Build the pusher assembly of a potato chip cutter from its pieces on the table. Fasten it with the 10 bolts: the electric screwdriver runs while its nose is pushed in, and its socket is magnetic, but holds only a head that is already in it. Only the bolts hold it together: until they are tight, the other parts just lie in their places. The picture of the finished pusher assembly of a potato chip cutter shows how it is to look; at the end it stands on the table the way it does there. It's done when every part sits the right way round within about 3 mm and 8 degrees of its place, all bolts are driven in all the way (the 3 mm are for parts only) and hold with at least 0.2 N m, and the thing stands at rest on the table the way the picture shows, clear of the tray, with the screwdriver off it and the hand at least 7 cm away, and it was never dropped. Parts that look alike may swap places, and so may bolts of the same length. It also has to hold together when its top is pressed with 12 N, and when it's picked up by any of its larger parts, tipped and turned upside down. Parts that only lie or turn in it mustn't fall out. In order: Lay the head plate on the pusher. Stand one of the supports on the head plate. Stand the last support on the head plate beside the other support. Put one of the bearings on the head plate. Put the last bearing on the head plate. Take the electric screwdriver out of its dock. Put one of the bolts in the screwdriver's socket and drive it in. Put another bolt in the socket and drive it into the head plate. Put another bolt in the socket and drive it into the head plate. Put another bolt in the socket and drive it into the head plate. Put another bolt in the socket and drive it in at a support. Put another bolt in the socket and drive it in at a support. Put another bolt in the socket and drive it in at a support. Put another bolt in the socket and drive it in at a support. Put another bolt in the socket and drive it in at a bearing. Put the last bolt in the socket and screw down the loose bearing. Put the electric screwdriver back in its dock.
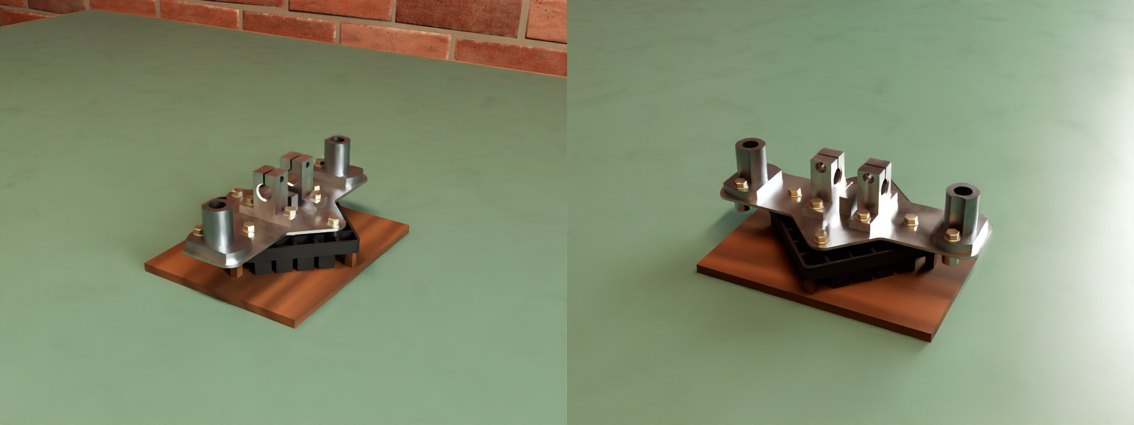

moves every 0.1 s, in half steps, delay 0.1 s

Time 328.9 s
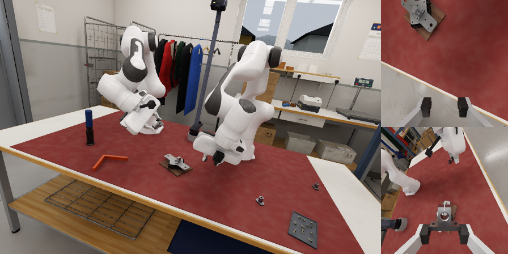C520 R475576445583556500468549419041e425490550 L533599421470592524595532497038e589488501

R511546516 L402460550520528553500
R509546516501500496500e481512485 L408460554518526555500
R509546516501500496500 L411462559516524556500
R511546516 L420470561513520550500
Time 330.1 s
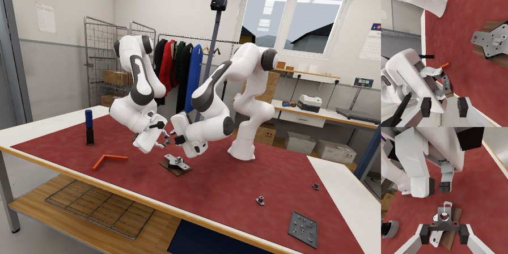C520 R486598452586551502472550418041e420497540 L494590447432551553550585484038e582491498

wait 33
L500502500495504504494
L500502500488510510500
L498504501477518519500
L496506499465528529500
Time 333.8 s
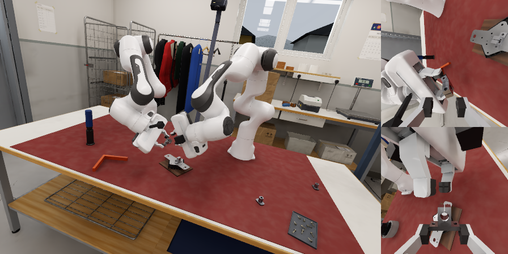C520 R486598451586551502472550418041e420497540 L494590447432551553547586478032e582491498

L496508499456534536500
L496508499453536539500
L496508499453536539500
L496508499455534538500
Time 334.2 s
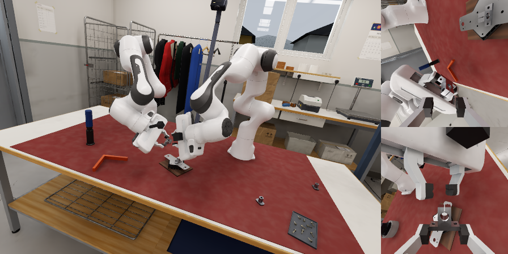C520 R486598452586551502472550418041e420497540 L493592446432550554517581445032e582492497

L496506499456532536500
L494506502460530533500
L492510507468524526500
L488514510481514514500
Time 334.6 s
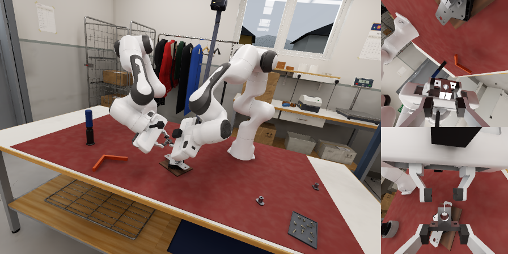C520 R486598452586551502472550418041e420497540 L492593446432550554480558421032e581493496

L484514511
L484512511498500501500
L488508510
L492504507
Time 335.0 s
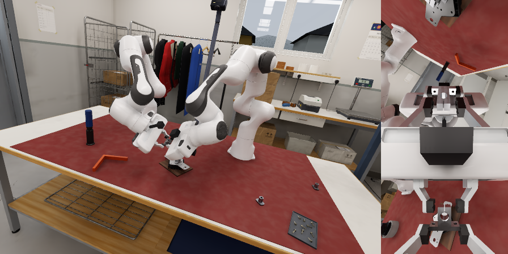C520 R486598451586551502472550418041e420497540 L490596448433551554472549418032e580494495

L497502503
L499502502
hold
hold
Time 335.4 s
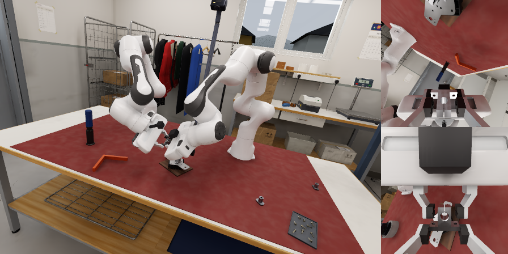C520 R486598452586551502472550418041e420497540 L488597449432551553472549418032e579494495

L500500500500500500468
hold
hold
R502500499
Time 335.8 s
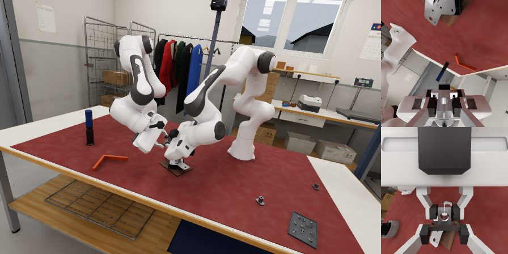C520 R486598451586551502472550418041e420497540 L488597450432551554472549418017e579494495

hold
hold
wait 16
R500500500499500498518
hold
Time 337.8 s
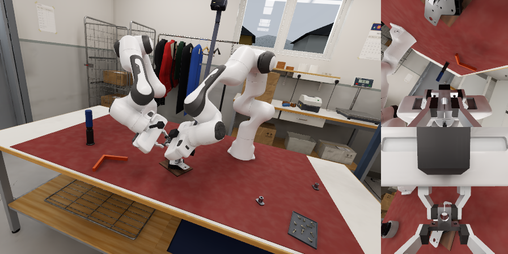C520 R486598451586551502472550418041e420497540 L488597450432551553472549418017e579494495

hold
hold
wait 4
R498500501
R492496500
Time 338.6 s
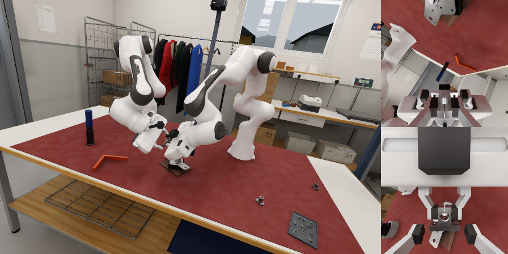C520 R486598451586550502472550418059e420498540 L488597450432551553472549418017e579494495

R484492501
R471484500
R461476501
R460476499
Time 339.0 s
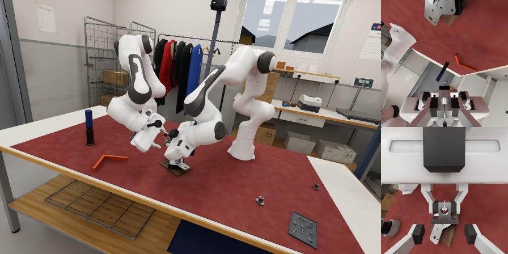C520 R483597452586550502472550418059e419496541 L488597450432551553472549418017e579494495

R468482499
R484490501
hold
R500500500
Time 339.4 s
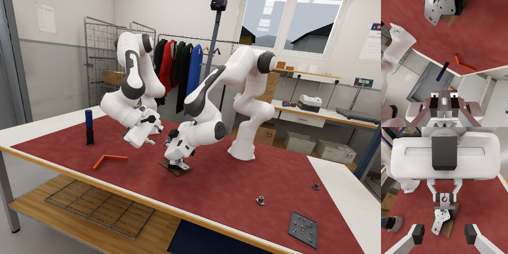C520 R476593451586551501472550418059e419494545 L488597450432551553472549418017e579494495

hold
hold
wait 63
R498496501 L500502500501500498500
R492488500 L501504504504496493500
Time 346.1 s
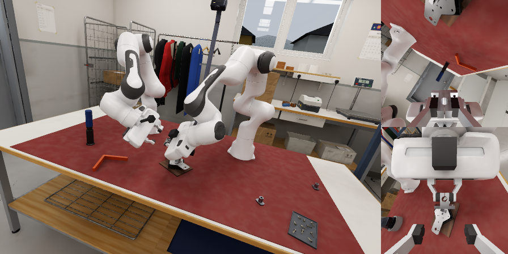C520 R476593451586550502472550418059e419494545 L488597450432551553472549418017e579494495

R479474500501500502500 L503506510508490485500
R464456504500500506500 L505510515513482473500
R448444509500498513497 L508516519516474462500
R430446510497498524507 L509518522518468455500
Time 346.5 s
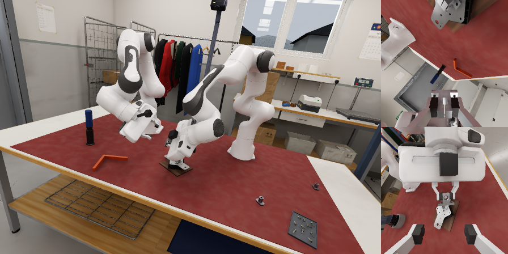C520 R470586452585553501471549418059e420492548 L489599452435556551488559420017e579493497

R414454511496496535500 L508520527519464451500
R398470509496496543500 L508520527517462451500
R391484511496496545500 L508520527516460454500
R389494520496496545500 L509520524514456454500
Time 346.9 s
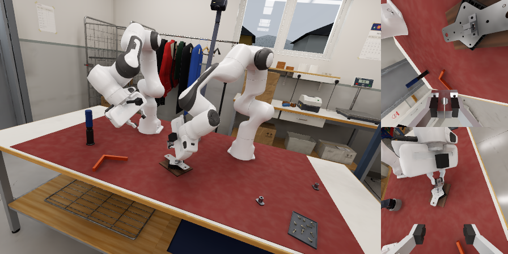C520 R454578454571570501463539416056e427485559 L491602457443569545526567430017e579491502

R391496532496494545500 L508522527514454454500
R395498541498494544500 L508520527512454457500
R398498551498494542500 L508520527511452459500
R403498562499494540500 L509520524507450460500
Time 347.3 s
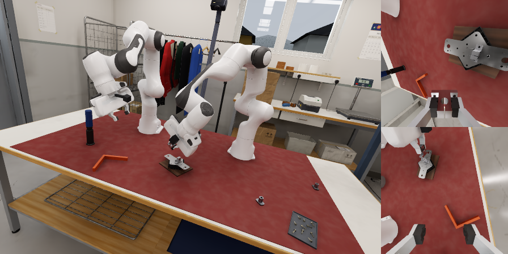C520 R429577461543590501455522413056e433482566 L493607463456583535572555458017e579489507

R407498573499496538500 L509522524506448463500
R415498579498496536500 L507522525504448463500
R422496583500496535500 L508522527503446466500
R427498580501496533500e561502545 L507522525501444466500e486500525
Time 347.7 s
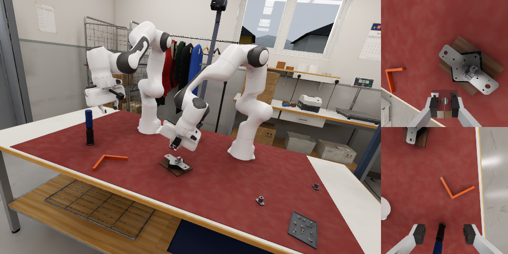C520 R410576476518598499454508411056e442480577 L495612468470592525594533493017e577488511

R427500571502496527500 L510522526499444469500
R423508558501498518500 L510522526495442470500
R419512545501500512500 L509520524494444473500
R415514535 L508524521493448475500
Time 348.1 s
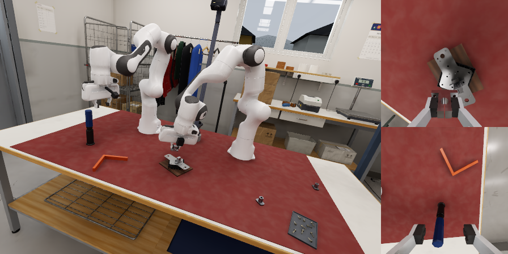C520 R393576490502600499455500411056e451480584 L496616473484598513593511535017e574489516

R415514535 L506528515492452479500
R418516547501500502500 L505534511491460484500
R430516554 L502534508493470490500
R442514557 L503534503495476491500
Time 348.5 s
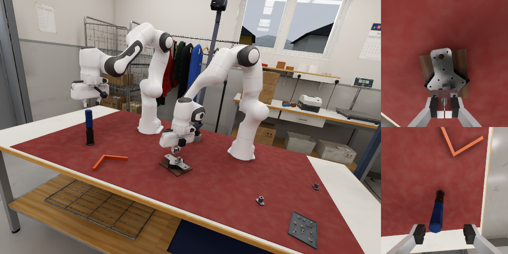C520 R378579497500600500455500411056e446480582 L498622476494600505580502561017e570490519

R453514553e500500500 L500530500496482493500
R468510541 L499524498497488497500
R482506524 L500514500498492499500
R493504510 L500506500
